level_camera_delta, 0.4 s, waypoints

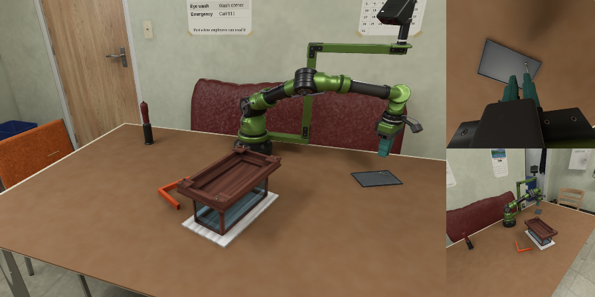R 565 525 1019, -2 100 6, 77 -2 63, 12. Camera 625, -1 43 90, 100 3 0

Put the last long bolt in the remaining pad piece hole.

R519558502495493499500
